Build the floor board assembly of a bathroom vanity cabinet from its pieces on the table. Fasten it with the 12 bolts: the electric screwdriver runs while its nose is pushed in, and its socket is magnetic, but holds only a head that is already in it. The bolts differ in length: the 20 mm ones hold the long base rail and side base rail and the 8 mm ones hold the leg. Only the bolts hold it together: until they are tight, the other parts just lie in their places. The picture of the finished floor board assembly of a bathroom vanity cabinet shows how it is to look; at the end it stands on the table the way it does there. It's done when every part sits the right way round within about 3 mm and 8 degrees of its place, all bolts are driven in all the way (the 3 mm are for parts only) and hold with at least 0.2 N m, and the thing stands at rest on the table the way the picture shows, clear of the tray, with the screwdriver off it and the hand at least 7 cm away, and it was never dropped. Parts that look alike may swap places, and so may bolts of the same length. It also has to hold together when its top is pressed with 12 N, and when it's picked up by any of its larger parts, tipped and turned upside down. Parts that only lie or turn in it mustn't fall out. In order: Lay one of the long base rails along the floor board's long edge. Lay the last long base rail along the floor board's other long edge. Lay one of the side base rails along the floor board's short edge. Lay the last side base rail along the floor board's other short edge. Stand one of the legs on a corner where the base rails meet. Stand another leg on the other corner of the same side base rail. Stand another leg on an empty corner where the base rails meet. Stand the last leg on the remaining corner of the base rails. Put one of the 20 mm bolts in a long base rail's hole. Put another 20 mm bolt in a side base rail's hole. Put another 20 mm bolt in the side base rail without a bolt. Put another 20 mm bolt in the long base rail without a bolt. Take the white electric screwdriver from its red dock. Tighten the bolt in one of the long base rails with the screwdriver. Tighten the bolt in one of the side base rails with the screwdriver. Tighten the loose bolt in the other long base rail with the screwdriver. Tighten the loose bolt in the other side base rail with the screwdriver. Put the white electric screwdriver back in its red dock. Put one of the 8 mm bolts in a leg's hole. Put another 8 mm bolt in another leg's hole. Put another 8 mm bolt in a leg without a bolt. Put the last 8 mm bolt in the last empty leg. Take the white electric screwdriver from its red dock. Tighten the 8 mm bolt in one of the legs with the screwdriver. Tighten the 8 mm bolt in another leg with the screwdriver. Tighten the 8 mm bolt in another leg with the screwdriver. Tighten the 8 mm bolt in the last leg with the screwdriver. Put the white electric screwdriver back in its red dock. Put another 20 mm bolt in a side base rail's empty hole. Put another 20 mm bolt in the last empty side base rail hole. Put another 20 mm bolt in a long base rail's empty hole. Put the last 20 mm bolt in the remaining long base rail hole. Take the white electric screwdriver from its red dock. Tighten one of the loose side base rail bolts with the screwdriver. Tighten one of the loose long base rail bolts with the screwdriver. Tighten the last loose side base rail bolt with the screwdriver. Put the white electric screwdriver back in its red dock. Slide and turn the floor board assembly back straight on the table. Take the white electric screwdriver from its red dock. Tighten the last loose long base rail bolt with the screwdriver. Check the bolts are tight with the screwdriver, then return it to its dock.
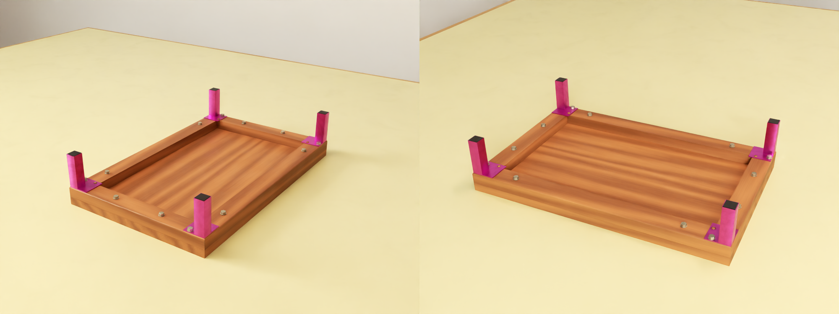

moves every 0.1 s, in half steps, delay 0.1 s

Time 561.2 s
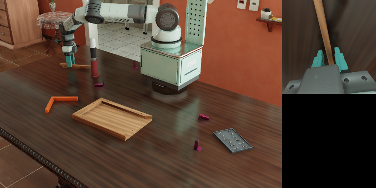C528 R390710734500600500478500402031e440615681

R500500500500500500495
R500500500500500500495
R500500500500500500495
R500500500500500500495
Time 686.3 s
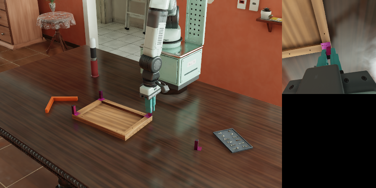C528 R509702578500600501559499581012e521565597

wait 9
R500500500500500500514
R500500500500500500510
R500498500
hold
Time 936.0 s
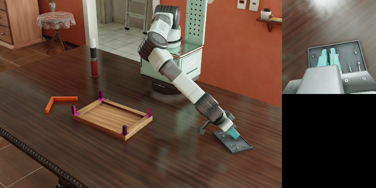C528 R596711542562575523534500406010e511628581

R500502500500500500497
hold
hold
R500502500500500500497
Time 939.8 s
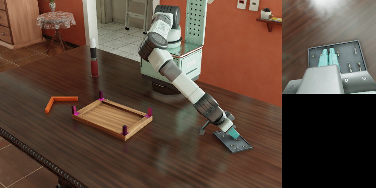C528 R596711542563575522534500406006e511628581

R490476501498498503500
R477472502497496508500
R455474504495492516500
R433480507493490522500
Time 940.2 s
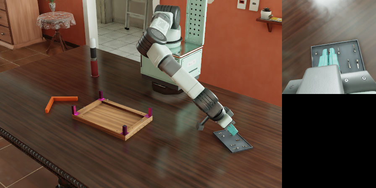C528 R593707542559577522536500407006e509623581

R413488512489488528500
R404494516488486530500
R398496514486484532500e476434515
R394498512485484533500
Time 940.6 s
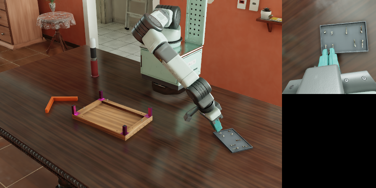C528 R575704545541589520544500410006e505610583

R395500510484484532500
R397500507482484531500
R399498508483486530500
R399494508482486531500
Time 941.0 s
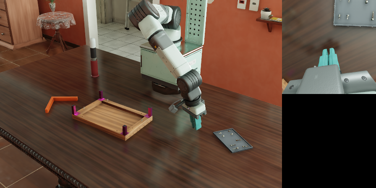C528 R554704547518598512554500416006e501596586

R398492510480484530500
R402490508480484530500
R397492507479486529500
R395492508479486529500e517446521
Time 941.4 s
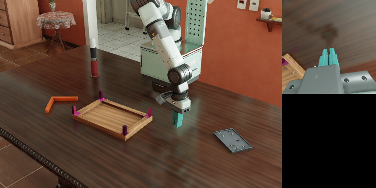C528 R533702549496600499562501422006e502583591

R400494511478484526500
R396494509477484528500
R399494508475486527500e527470510
R399494505475486527500
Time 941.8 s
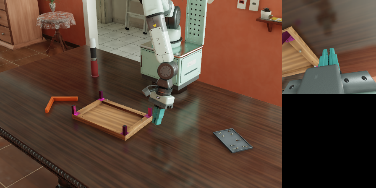C528 R512701551478596481570502429006e507573595

R399492508475484524500
R401488505475484524500
R404490504473486523500
R411496501474486521500
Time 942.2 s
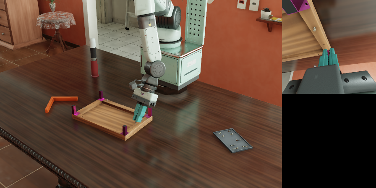C528 R491699552465586462577503436006e501571598

R430506502480488516500
R451512499485492512500
R469518499490496508500
R485522497
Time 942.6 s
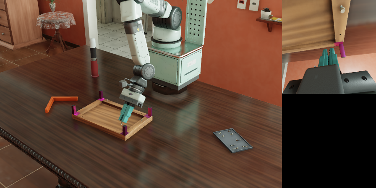C528 R478700553460576449581503441006e487577602

R494518498499498502500
R498512499
hold
hold
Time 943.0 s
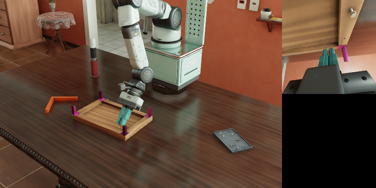C528 R476704553460575448581503442006e485581601

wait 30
R498500496
R496502495
R494502494499500502500
R496504495
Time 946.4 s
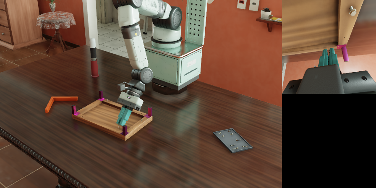C528 R476704552459575448581504442006e485582601

R496504495501500503500
R496502495
R497502493
R494502494
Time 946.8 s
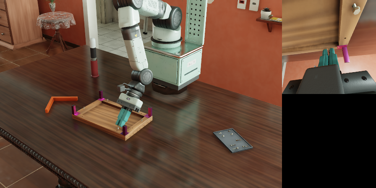C528 R475704551458574448581505442006e485583600

R494504494
R495502497502500501500
hold
hold
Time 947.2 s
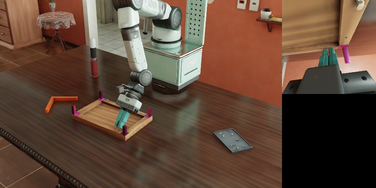C528 R474705550458575448581505442006e485583599

hold
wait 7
R498500499502500501500
R498498499503502502500
R500498500503502502500
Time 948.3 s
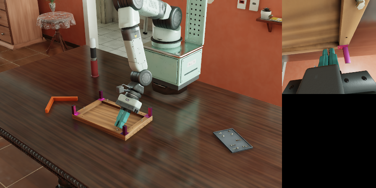C528 R474705550458575449581506442006e486583599

hold
hold
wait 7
R500500500501500498500
R500500500502498497500
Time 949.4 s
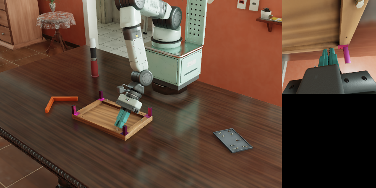C528 R474705550457575450581508441006e487582599

R500500500502498494500
R500500500
hold
hold
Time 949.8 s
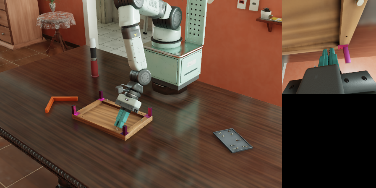C528 R474705550459577451581506442006e486582600

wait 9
R500502500
hold
hold
hold
hold
R500502500
hold
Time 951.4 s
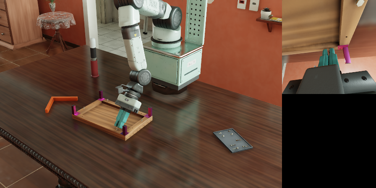C528 R474705550459577451581506442006e486582600

hold
hold
R500502500
hold
hold
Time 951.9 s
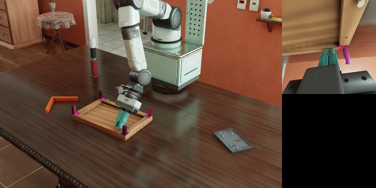C528 R474705550459577451581506442006e486582599

R500502500
hold
R500502500
R500502500
hold
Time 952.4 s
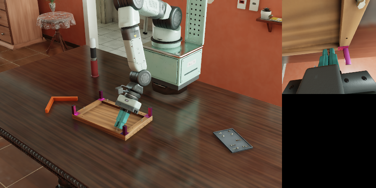C528 R474706550459577451581506442006e486583599

R500502500
hold
R500502500
hold
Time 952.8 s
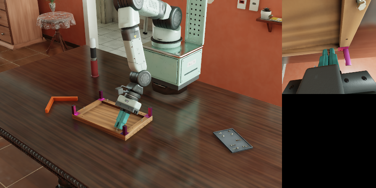C528 R474706550459577451581506442006e486583599

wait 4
Re490504505
R500500500500500500505
hold
hold
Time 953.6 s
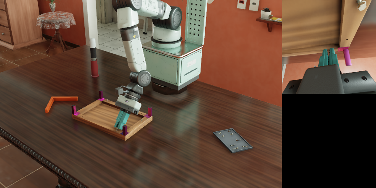C528 R474706550459577451581506442006e484584600

hold
hold
hold
hold
hold
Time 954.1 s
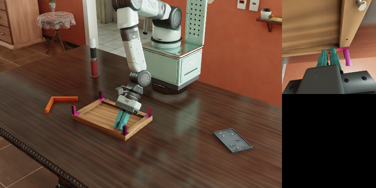C528 R474706550459577451581506442011e484584600

hold
hold
hold
hold
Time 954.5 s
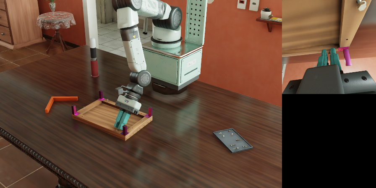C528 R474706550459577451581506442011e484584600

hold
hold
hold
hold
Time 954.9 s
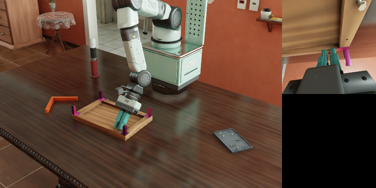C528 R474706550459577451581506442011e484584600

hold
hold
hold
hold
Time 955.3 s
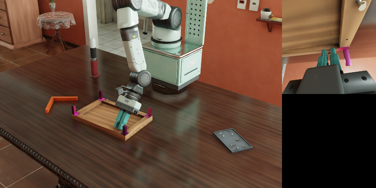C528 R474706550459577451581506442011e484584600

hold
hold
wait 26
R500496500
R501488503
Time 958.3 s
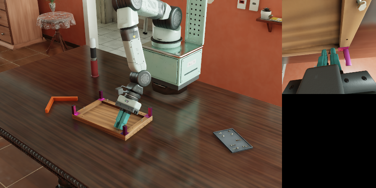C528 R474706550459577451581506442011e484584600

R500478507501502498500
R494470513503504499539
R484466525505510496500
R474466540507516493500
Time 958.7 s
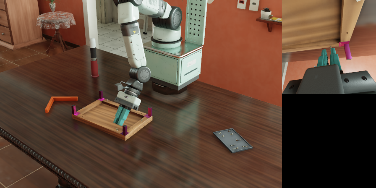C528 R473701552459578452580506441018e485579601

R462468554509524489500
R455472566513530487500
R450474573514532485500
R447474578513532484500
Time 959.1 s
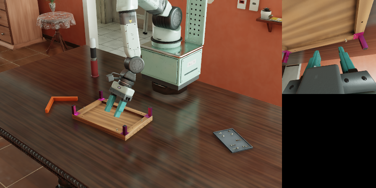C528 R465695563458584466569505428050e486570608

R446474579511532483500
R447474578511532483500
R448474576509532482500
R452478574509530482500
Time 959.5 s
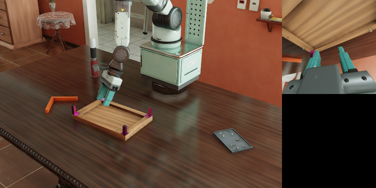C528 R454690580462591482551504414050e487561615

R461480560507524486500
R471482541505518489500
R475484534504516491500
R476486537504516491500
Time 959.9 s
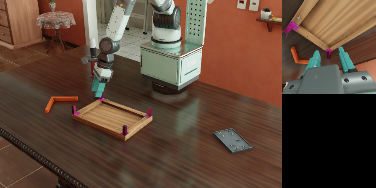C528 R447685591470595491537503407050e500558609

R466482552503522488500
R456476564504528483500
R451474571505532482500
R449474571503532481500
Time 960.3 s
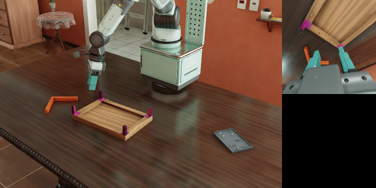C528 R439681602479598497521502402050e505562604

R451476568500532481500
R452476569500532481500
R459474571499532483500
R465472575498534484500
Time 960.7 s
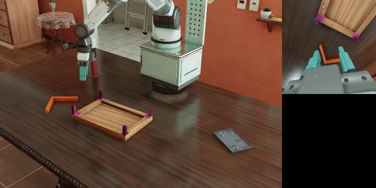C528 R429676616492600501498501400050e497565605

R479472580498534489500
R493472584500534493500
R502470592499536497500
R506472593500536500500
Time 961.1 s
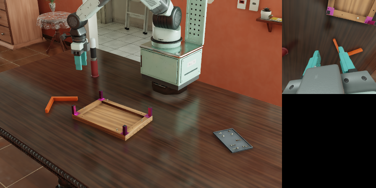C528 R426670634499600501473501404050e489564611

R506470593500538500500
R508470591501538498500
R507466595500538500500
R508466594500538500500
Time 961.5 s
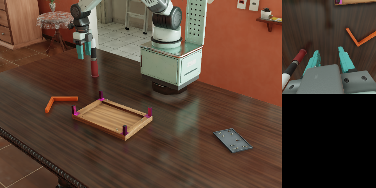C528 R427664653500600501449501414050e486560617

R509466596500538500500
R506468593501536498500
R506466597501538498500
R504468596500538500500
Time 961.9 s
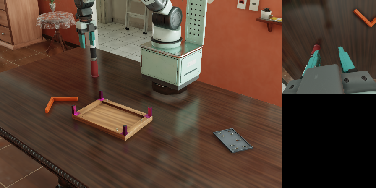C528 R429656673500600501427501431050e482557625

R505470594500536500500
R505472591500536500500
R506476585503534499500
R508486572502530501500
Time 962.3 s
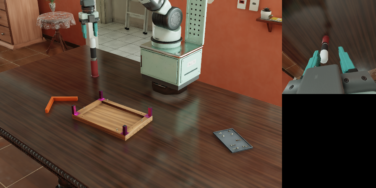C528 R430650692500600500412500453050e476556633

R505498554500522500500
R501510539500516500500
R500516519
R500516507
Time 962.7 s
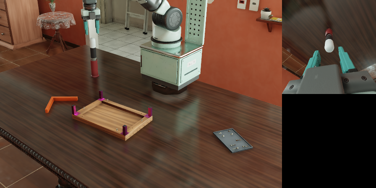C528 R431650703500600501406500467050e471558639

R499510502500500500500
hold
R500500500
hold
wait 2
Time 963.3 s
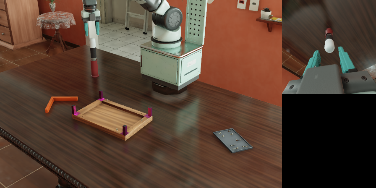C528 R431652703500600501406500467050e469559640

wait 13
R500506500
R500514500
R500526500
R497538501
R497550501
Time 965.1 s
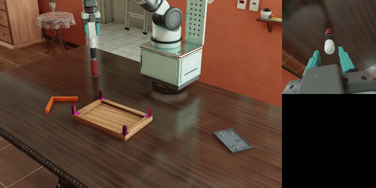C528 R431655703500600501406500467050e468560640

R499554502
R499550502
R499542502
R499534502
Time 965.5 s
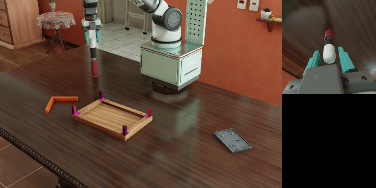C528 R431665703500600501406501467050e463565641

R500526500
R500518500
R500510500
hold
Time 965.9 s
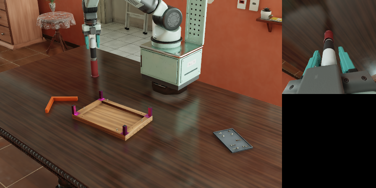C528 R431671703500600501406500467050e461568642

hold
R500500500500500500460
R500500500500500500460
R500500500500500500460
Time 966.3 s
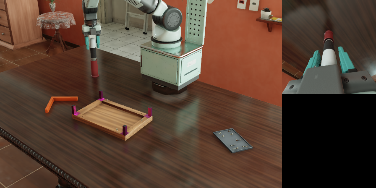C528 R431672703500600501406500467042e461568642

R500500500500500500465
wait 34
R500498500
R500496500
R500488500
R500476500
R498460499
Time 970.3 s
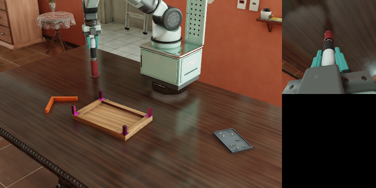C528 R431671703500600501406500467033e461568642

R498444499
R499430497e529474485
R501418496
R501412496
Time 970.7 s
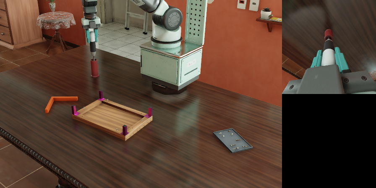C528 R431660703500600501406500467033e466563640

R496418495499500502500
R487428491498500506500
R470450476495496511500
R457472460494494517500
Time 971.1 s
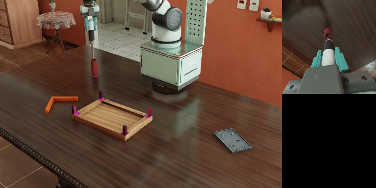C528 R430644702498600500406499467033e473556639

R442494443489494524500
R431508431489494528500
R426514423486494532500
R427512419488496533500
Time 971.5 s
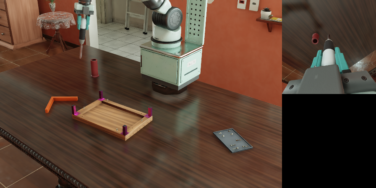C528 R418641691483598493409482463033e477553638

R430508416488498533500
R435504412489500531500
R441502411489506531500e517500478
R449502410489510528500
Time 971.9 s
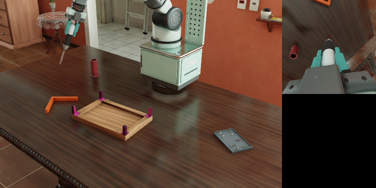C528 R404644674461591485416459464033e480551636

R462502408491514525500
R478502409494516520500
R496510414495520511500
R516516420498522503500
